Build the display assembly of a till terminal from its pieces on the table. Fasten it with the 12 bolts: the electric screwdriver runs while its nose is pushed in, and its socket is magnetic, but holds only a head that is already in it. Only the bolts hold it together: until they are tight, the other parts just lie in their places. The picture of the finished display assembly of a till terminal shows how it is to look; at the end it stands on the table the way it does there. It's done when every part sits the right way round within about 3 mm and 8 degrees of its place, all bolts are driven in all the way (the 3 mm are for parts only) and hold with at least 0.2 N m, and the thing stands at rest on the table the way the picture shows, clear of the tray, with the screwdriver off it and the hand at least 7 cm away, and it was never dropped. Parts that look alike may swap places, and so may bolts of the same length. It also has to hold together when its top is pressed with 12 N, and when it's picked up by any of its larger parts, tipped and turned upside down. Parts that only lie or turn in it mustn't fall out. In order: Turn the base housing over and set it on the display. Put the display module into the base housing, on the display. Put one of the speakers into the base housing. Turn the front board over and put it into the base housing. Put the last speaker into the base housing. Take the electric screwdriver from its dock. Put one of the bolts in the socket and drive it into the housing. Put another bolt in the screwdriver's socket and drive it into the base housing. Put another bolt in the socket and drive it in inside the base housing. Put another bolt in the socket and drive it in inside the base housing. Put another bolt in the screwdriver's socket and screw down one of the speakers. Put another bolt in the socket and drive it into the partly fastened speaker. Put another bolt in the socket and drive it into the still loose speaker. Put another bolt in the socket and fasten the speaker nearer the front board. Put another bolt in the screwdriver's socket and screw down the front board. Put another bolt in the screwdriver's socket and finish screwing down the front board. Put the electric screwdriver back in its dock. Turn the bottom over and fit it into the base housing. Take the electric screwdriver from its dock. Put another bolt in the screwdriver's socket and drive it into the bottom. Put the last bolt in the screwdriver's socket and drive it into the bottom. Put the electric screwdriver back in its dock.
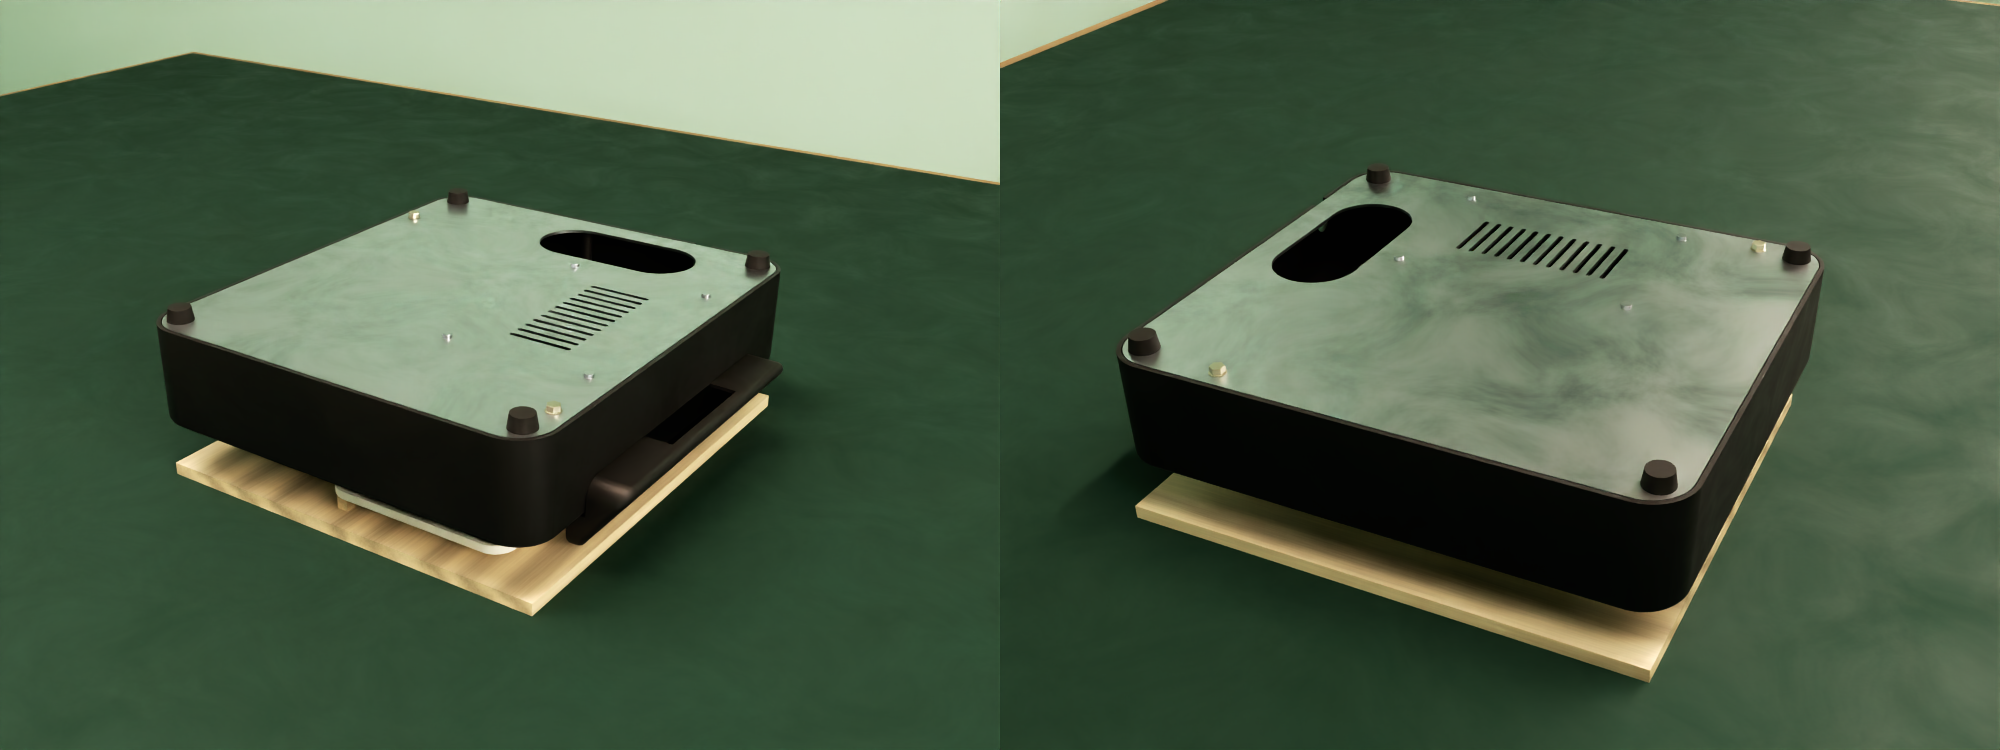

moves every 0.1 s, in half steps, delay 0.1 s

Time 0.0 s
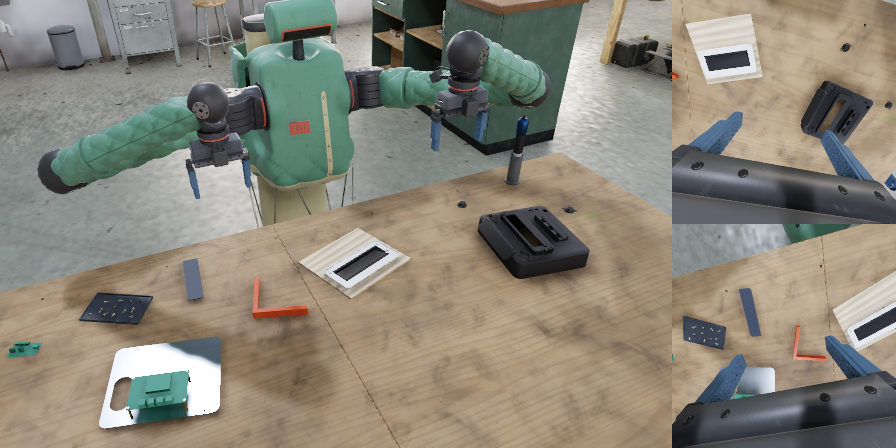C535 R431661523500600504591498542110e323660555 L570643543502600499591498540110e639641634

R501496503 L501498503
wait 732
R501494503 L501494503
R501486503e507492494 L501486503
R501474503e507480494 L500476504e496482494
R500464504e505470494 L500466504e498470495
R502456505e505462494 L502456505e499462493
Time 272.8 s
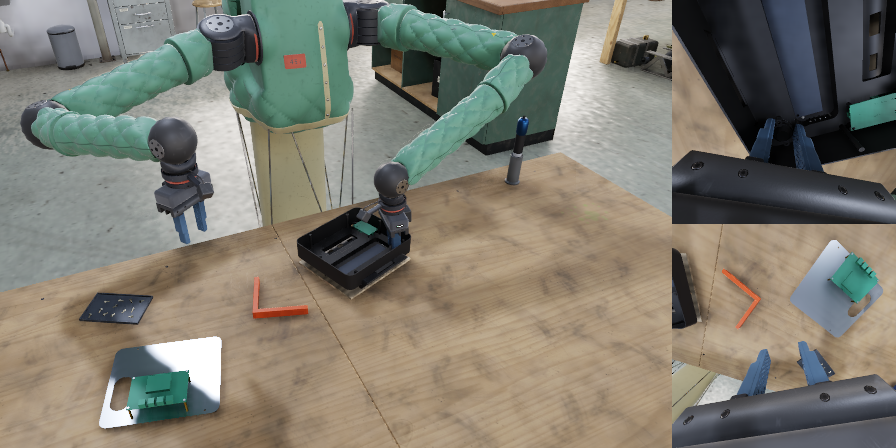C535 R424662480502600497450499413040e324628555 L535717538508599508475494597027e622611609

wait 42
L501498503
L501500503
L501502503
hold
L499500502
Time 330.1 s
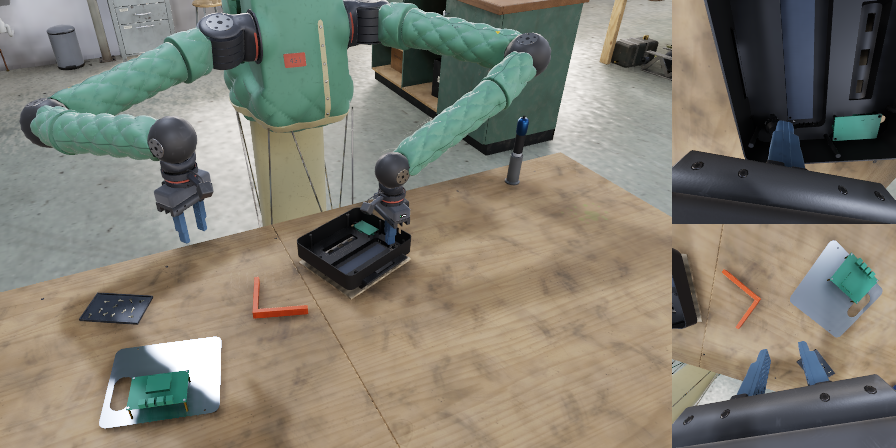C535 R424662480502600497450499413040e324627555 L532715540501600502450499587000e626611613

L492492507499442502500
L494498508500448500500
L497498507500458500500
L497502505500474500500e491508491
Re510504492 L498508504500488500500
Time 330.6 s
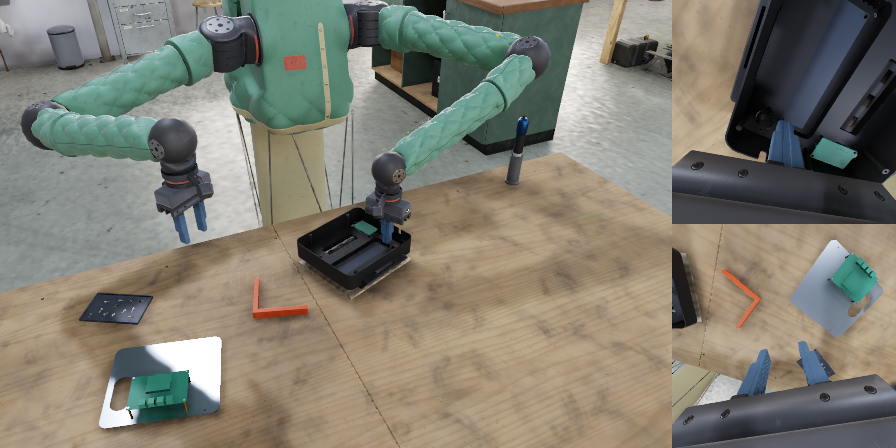C535 R425662480502600497450499413040e324627555 L531714541500600502415499553000e626613613

L498512504498496499500e492512490
Re513514491 L502516505
L503504499e493508492
L502504501
hold
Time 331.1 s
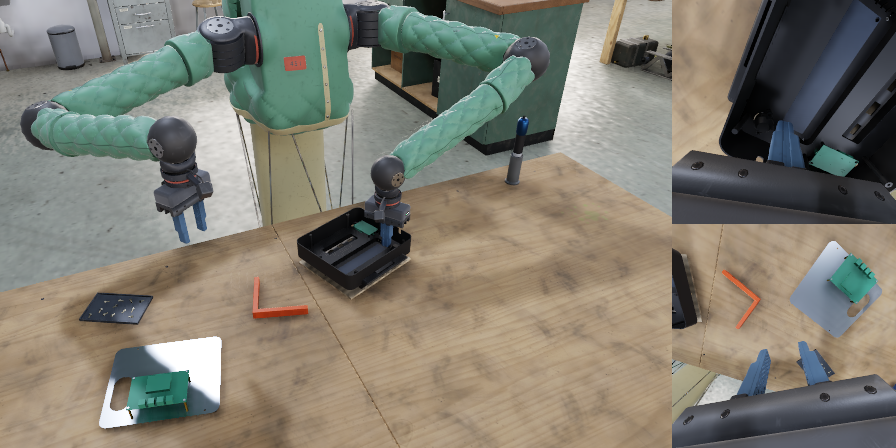C535 R424662480502600497450499413040e324628555 L531718541500600501414499551000e625613612

hold
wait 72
L501498503
L502498501
hold
L504498502
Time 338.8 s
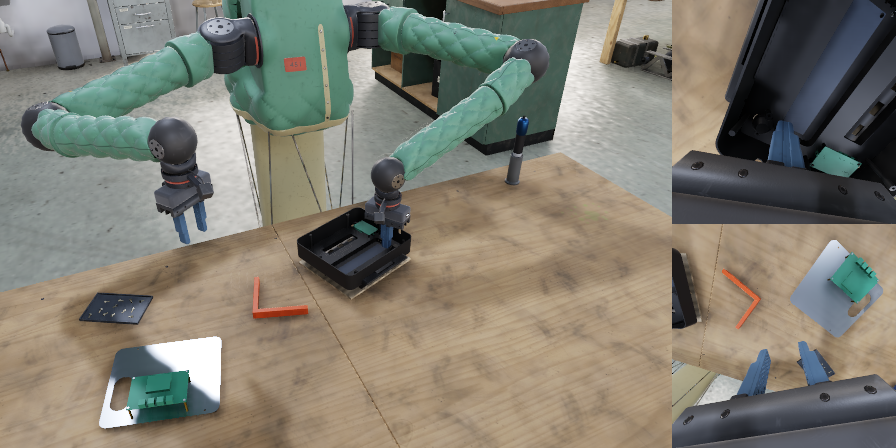C535 R424662480502600497450499413040e324629555 L531718541500600501414499551000e626615613

hold
L504498502
L502498501
hold
L502498501
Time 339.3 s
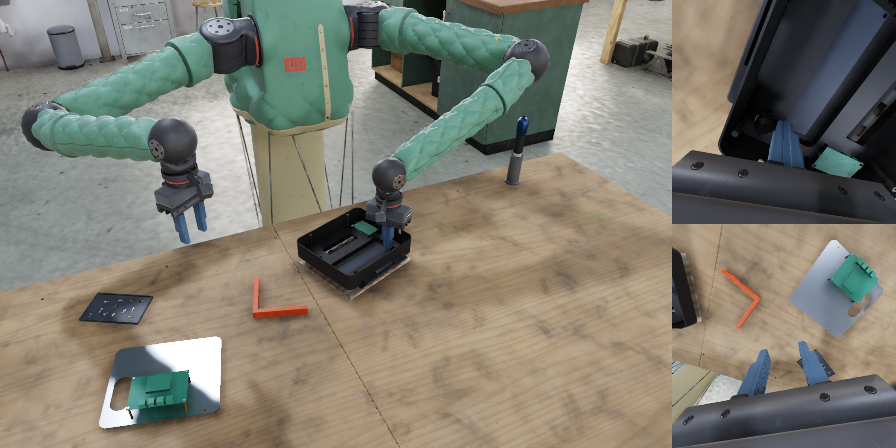C535 R424662480502600497450499413040e324629555 L532718541500600501414499551000e626615613

hold
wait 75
L502496501
hold
hold
hold
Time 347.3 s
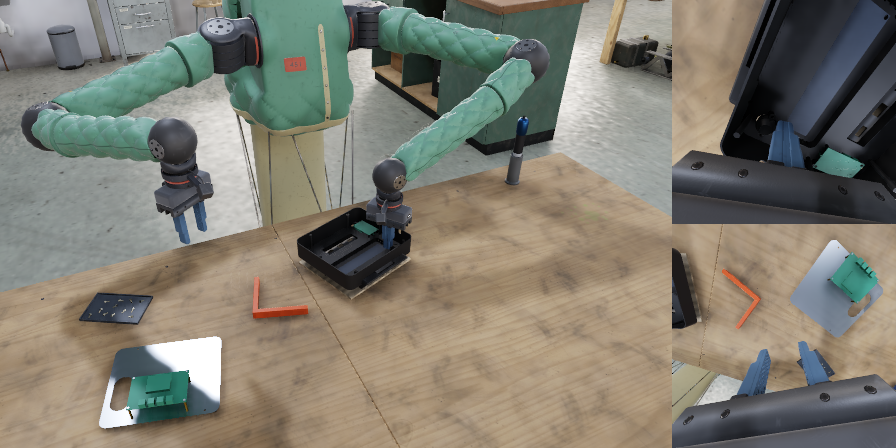C535 R424662480502600497450499413040e324629555 L532718540500600501414499551000e626615613

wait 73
L503498503
L504498502
hold
hold
hold
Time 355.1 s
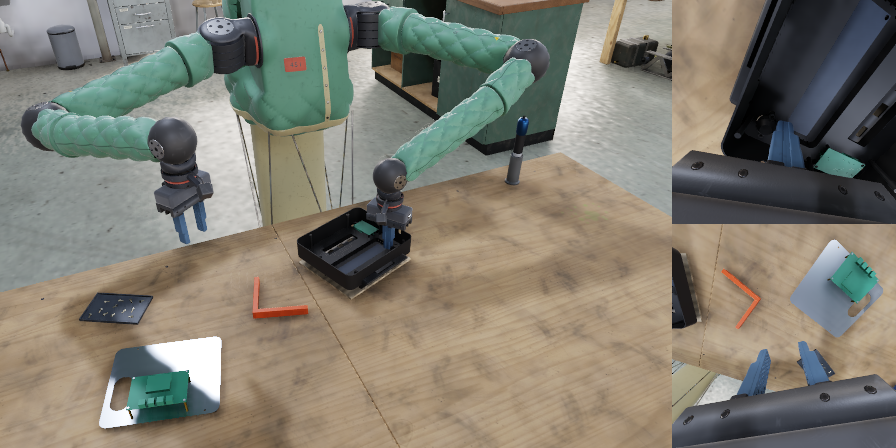C535 R424662480502600497450499413040e324629555 L532718540500600501414499551000e626615613

hold
L504496502
hold
hold
hold
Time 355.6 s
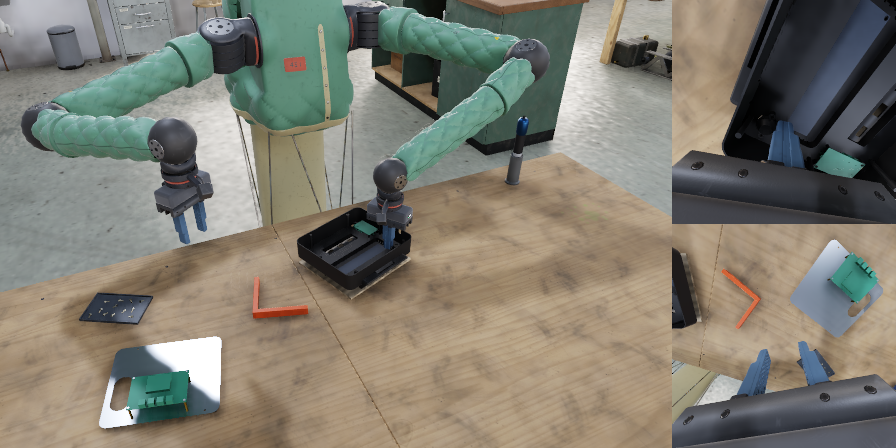C535 R424662480502600497450499413040e324629555 L532718540500600501414499551000e626615613

hold
L503498503
hold
hold
hold
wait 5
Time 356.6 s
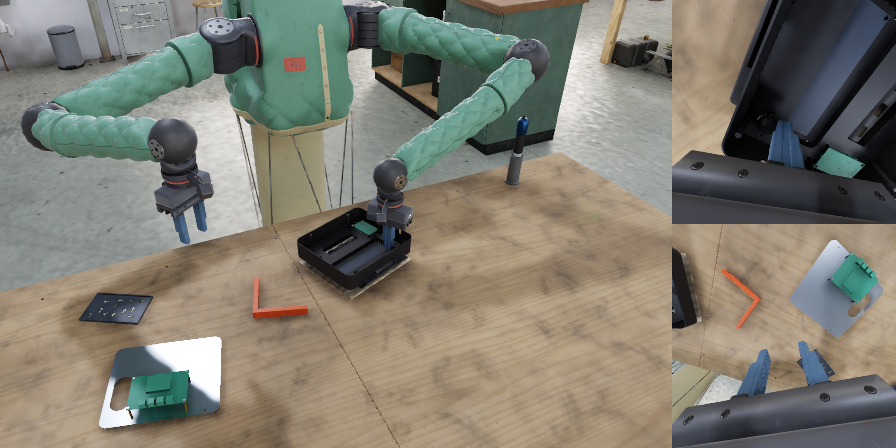C535 R424662480502600497450499413040e325629555 L532718540500600501414499551000e626615613

hold
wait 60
L502498501
hold
hold
hold
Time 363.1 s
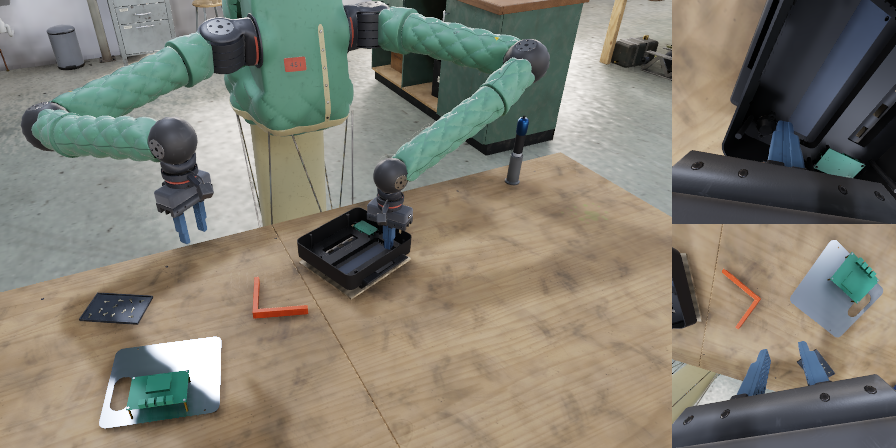C535 R424662480502600497450499413040e324629555 L532718540500600501414499551000e626615613

L502496501
hold
hold
hold
hold
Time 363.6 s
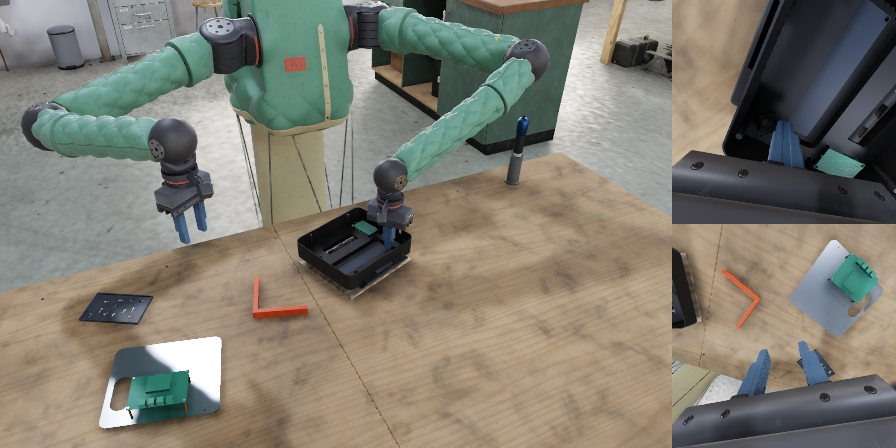C535 R424662480502600497450499413040e324629555 L532718540500600501414499551000e626615613

hold
hold
hold
hold
hold
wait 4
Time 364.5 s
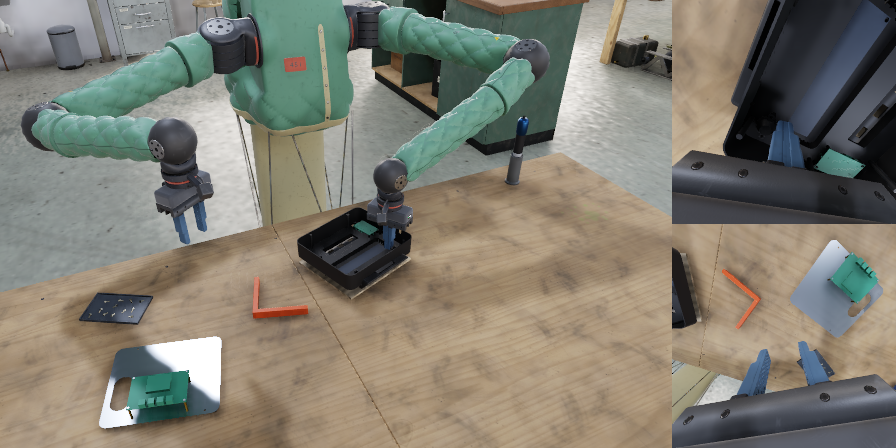C535 R424662480502600497450499413040e324629555 L533718540500600501414499551000e626615613

L501498503
hold
hold
hold
hold
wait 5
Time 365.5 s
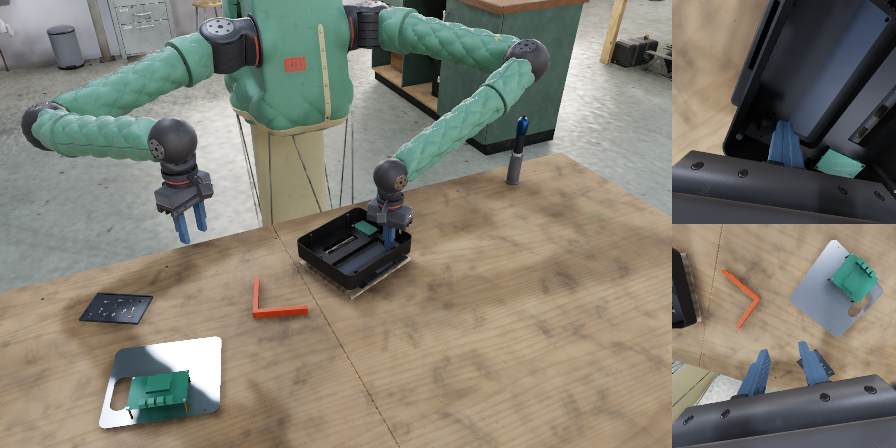C535 R424662480502600497450499413040e324629555 L533718540500600501414499551000e626615613

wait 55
L500498504
L498498504
L498496504
L497496505
L497498505
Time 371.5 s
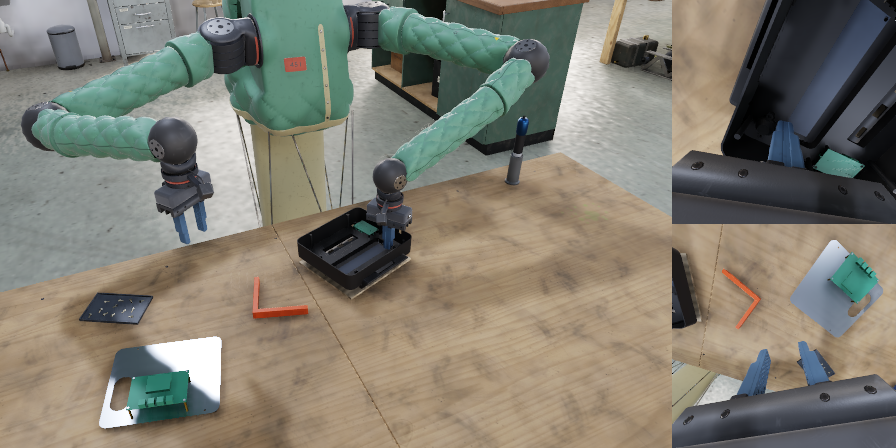C535 R425662480502600497450499413040e324629555 L532718540500600501414499551000e626615613

L498498504
hold
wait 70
L501490503
L501478503
L505476498
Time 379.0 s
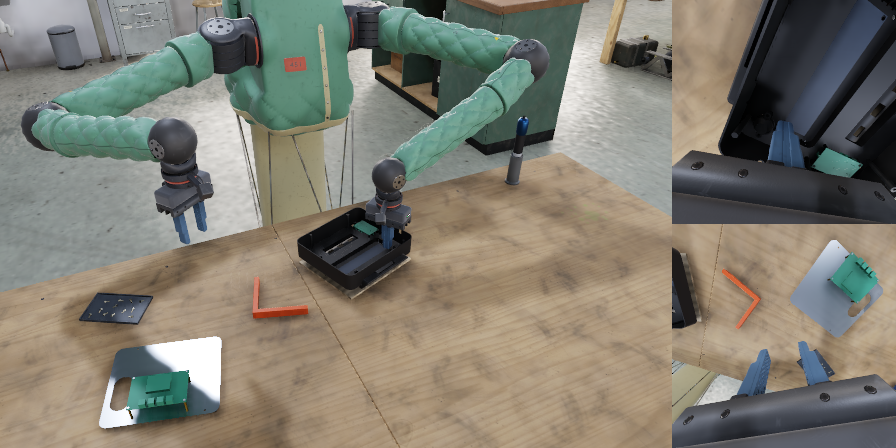C535 R424662480502600497450499413040e324629555 L532717541500600501414499551000e626614613

L512480492
L518488489
L522494486502500501500
L519500487
L512504492
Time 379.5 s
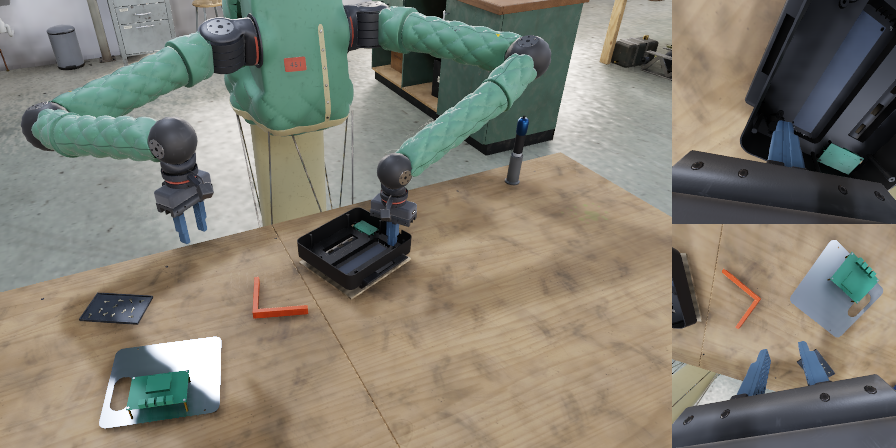C535 R424662480502600497450499413040e324629555 L535714538500600502414499551000e627613614

L505504498
L502502501
L501500503
hold
L500500504
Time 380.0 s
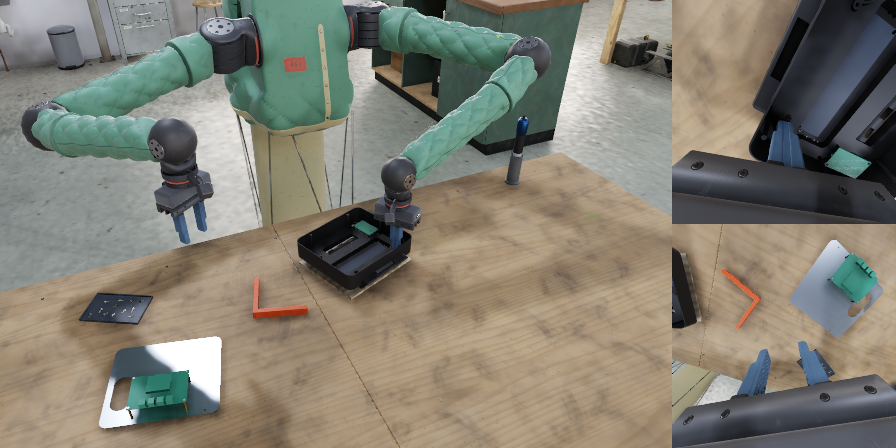C535 R424662480502600497450499413040e324629555 L537715536500600502414499551000e627614614

hold
L500498504
hold
L499500506
hold
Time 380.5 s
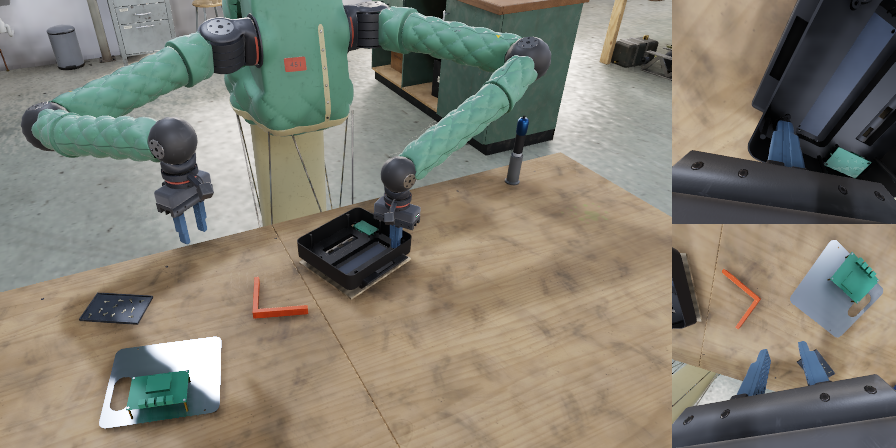C535 R424662480502600497450499413040e324629555 L537715537500600502414499551000e627614614

hold
L498498504
L497498505
L497500505
hold
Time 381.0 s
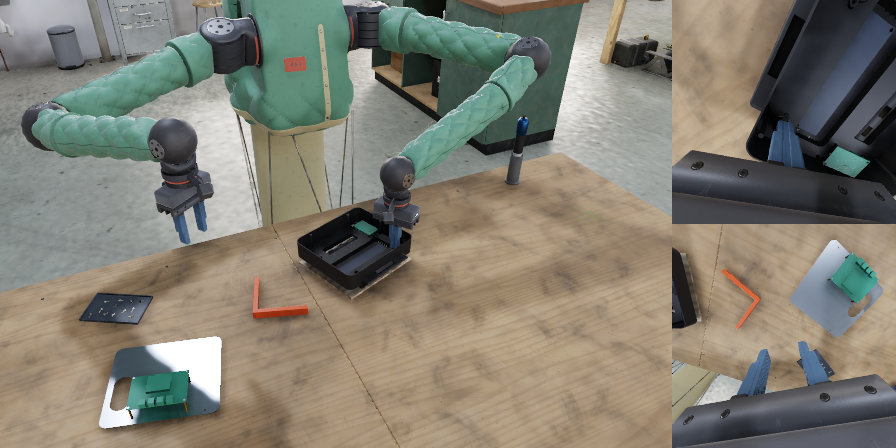C535 R425662480502600497450499413040e324629555 L536715537500600502414499551000e627614614

L500498504
hold
hold
hold
hold
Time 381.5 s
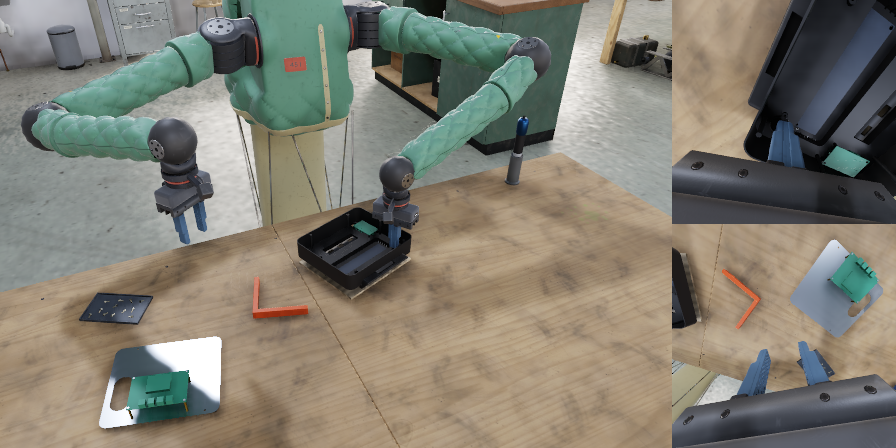C535 R424662480502600497450499413040e324629555 L536715538500600502414499551000e627614614

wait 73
L504498502
L506498501
L505498503
L504498502
L504500502
L501500503
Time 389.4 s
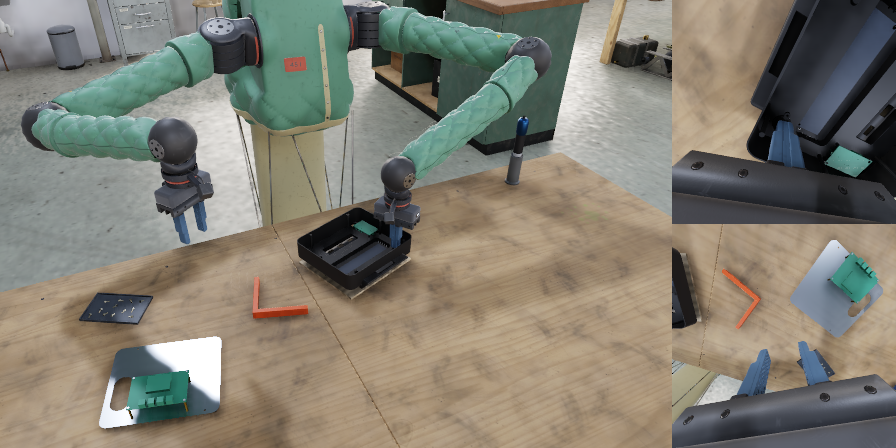C535 R424662480502600497450499413040e324629555 L537716537500600502414499551000e627614615

hold
hold
L501498503
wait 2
L501496503
L501494503
L501492503
L500490504
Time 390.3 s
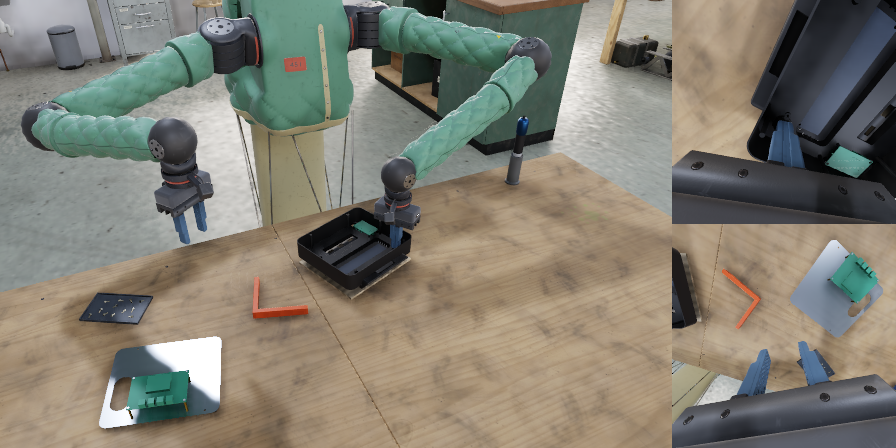C535 R424662480502600497450499413040e324629555 L537716538500600502414499551000e628614615

L497486505e493494492
Re511506490 L495482506
L495482506e493496492
Re514516489 L497490507
L497486503e493496492
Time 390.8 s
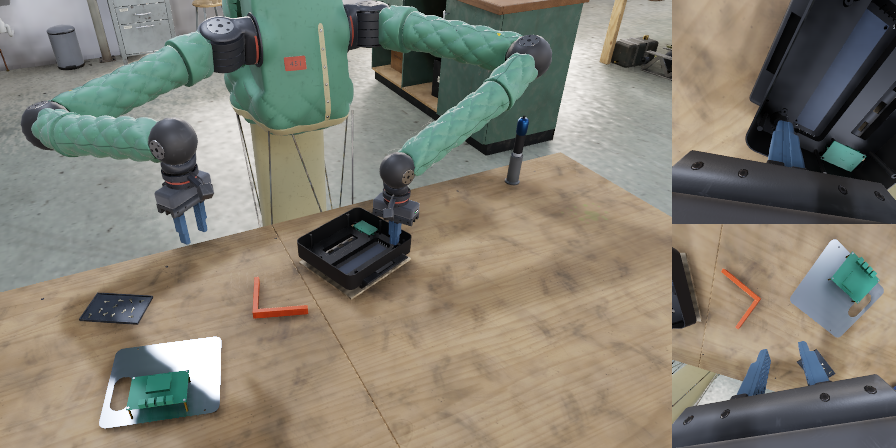C535 R424661480502600497450499413040e324628555 L536712538500600502414499551000e628611615

Re513516491
hold
hold
hold
hold
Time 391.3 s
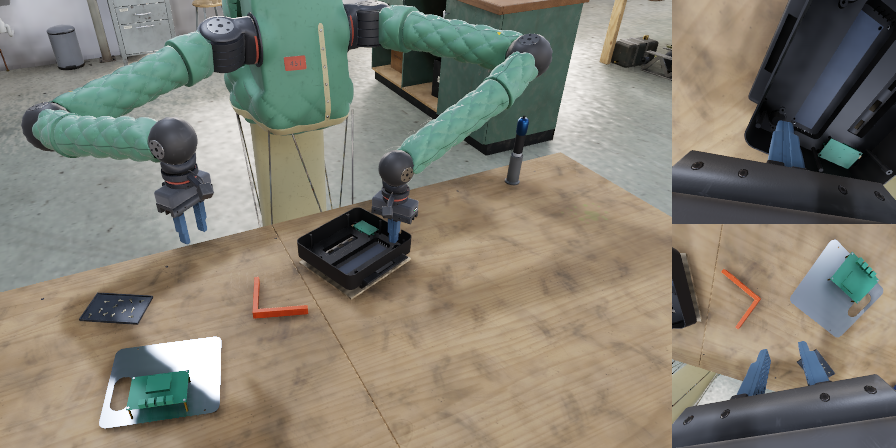C535 R424661480502600497450499413040e325629555 L535712539500600502414499551000e628612615

hold
hold
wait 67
L501488503
L501468503
L506446507
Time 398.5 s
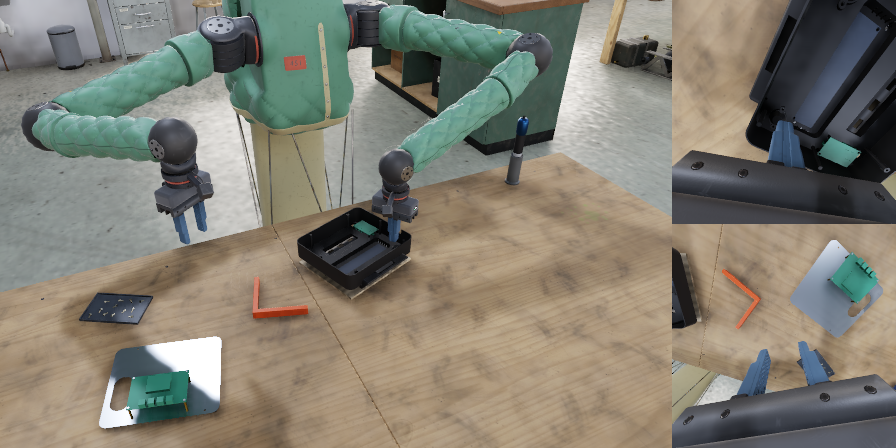C535 R425662480502600497450499413040e325629555 L535710539500600502414499551000e628611615

L514430517500498500500
L530430531500496500500
L548442549500494500500e538472551
Re513506491 L564456561500492500540
L571468566500492500540
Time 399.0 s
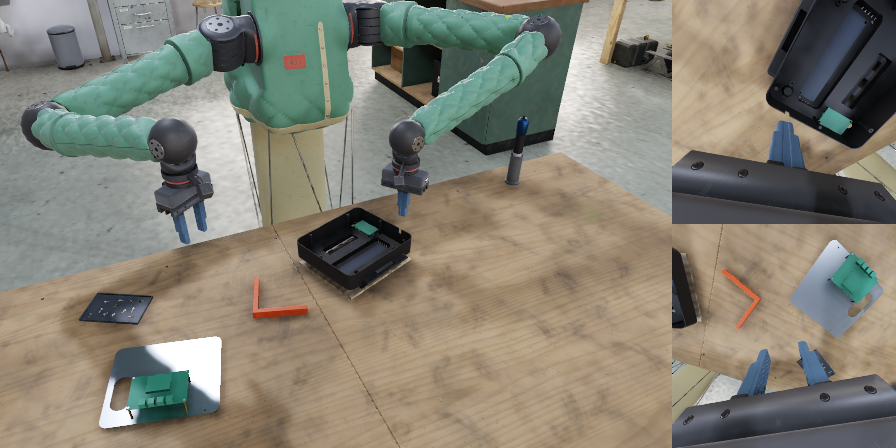C535 R425661480502600497450499413040e325628555 L544694547500600501412499548000e635603625

L570476568502492501540e545492578
L570472563500492500534
L571474566500492500500
L570474568500492500500e537494587
L572474568500492500500
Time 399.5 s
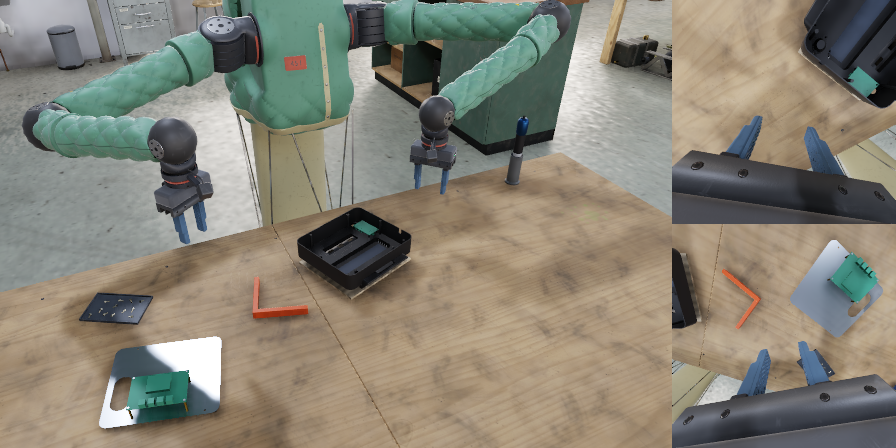C535 R424662480502600497450499413040e325630555 L565686566499600501409499540059e651598656

L570474568502492501500
L568474567503492499500
L570474568501492498500e522498596
Re511502490 L570476568500492500500
L572474568500492500500
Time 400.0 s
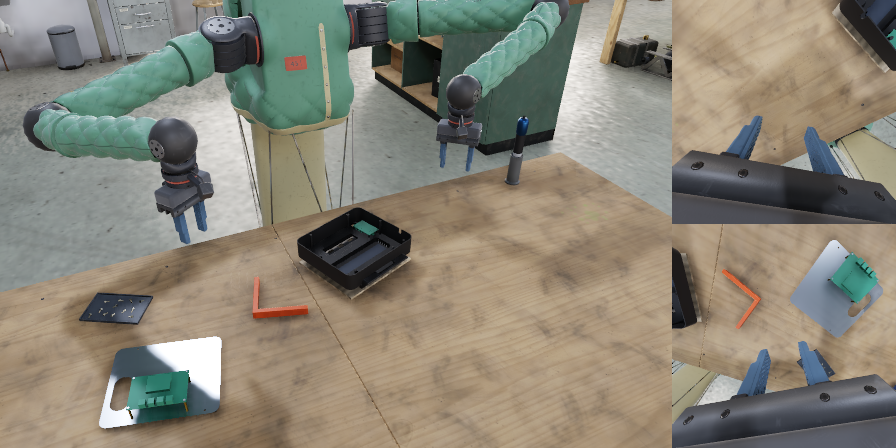C535 R425662480502600497450499413040e325630555 L583680583499600501406499534059e658598679

L569474569500492500500
L571476570502492501500
L570476568502492501500e499512597
L573476567501492498500
L571476566501492498500
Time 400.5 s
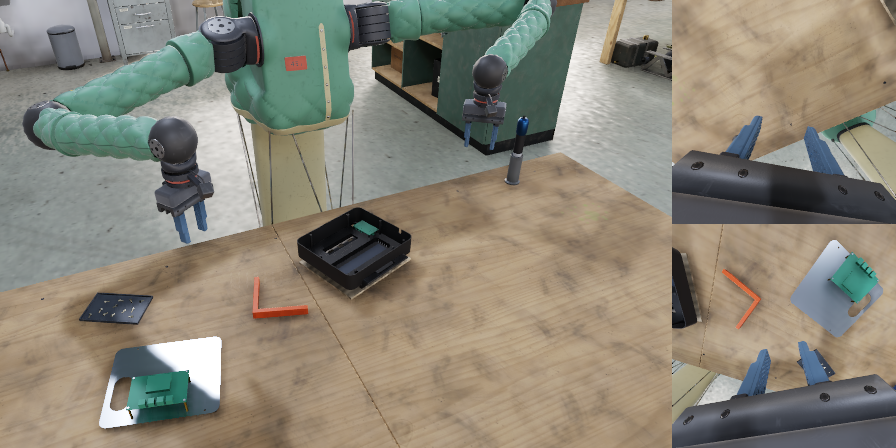C535 R425661480502600497450499413040e325629555 L602674601499600501404498527059e660602712

L572474568500492500500
L570474568500492500500
L570476568501492498500
L568476567503492499500
L571474566502492501500
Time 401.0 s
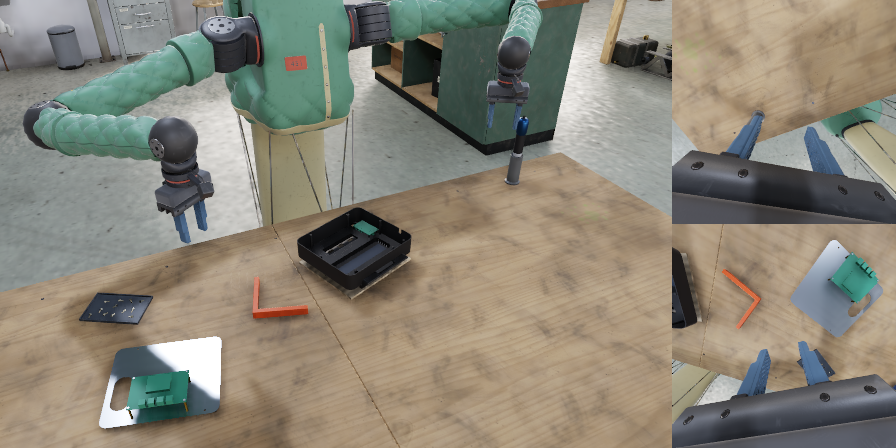C535 R425661480502600497450498413040e325629554 L624667622499600501402499518059e654611746

L571476566500492500500
L568480567501492498500
L561496563501492498500
L543528544501494498500
L526554525
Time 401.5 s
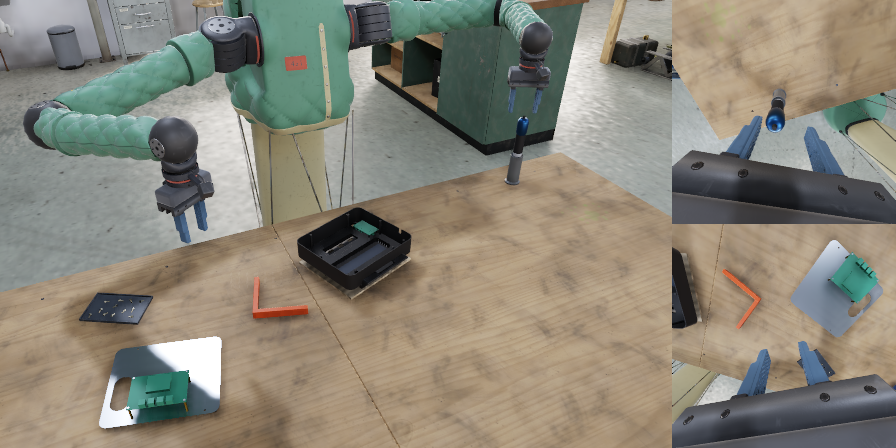C535 R425661481502600497450498413040e325629554 L641665637499600501401499512059e646617764

L510568511e498508504
L500564504
L497548501
L497530501
L499516502
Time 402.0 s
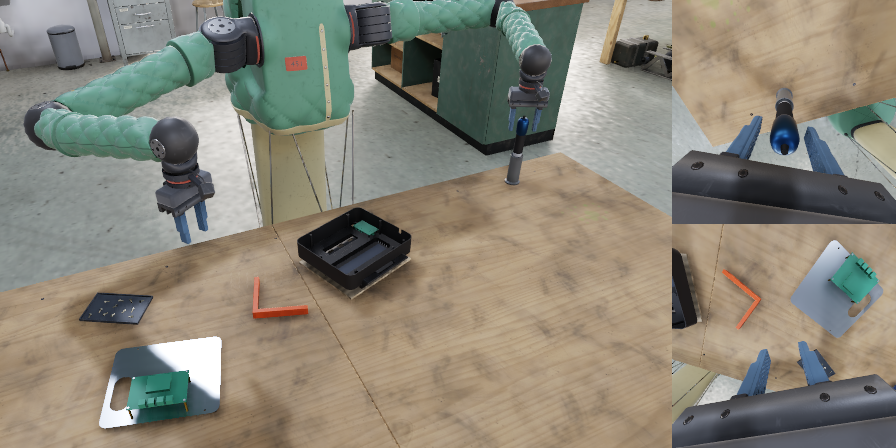C535 R425661480502600497450498413040e325630554 L643681639499600502401499511059e645619767

L497508503
hold
hold
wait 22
L499500502
L499510502
